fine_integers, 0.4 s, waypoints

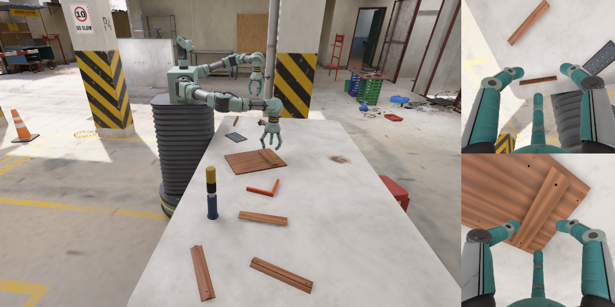R 565 -472 88, -3 0 -100, 96 29 -3, 64, tips 0 -40 147, 34 20 147, -35 20 147. L 540 98 264, 0 0 -100, 13 -99 0, 62, tips 0 48 152, 30 -17 151, -30 -17 151. Base. Camera 299 -1728 702, 2 88 -47, 100 -3 0
56548,-47194,8795,-18601,-24990,243,6448,0,-4032,14715,3448,2022,14719,-3487,2047,14657,53984,9841,26371,-31348,-2052,51,6190,0,4780,15160,3001,-1706,15095,-3002,-1707,15095,0,0,0

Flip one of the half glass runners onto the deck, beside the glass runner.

56566,-47188,8779,-18600,-24992,251,6409,0,-4012,14714,3422,1995,14714,-3472,2026,14658,56820,10002,19917,-29619,-10502,-49,0,0,1469,13408,185,-52,12390,-185,-53,12390,3,19,4
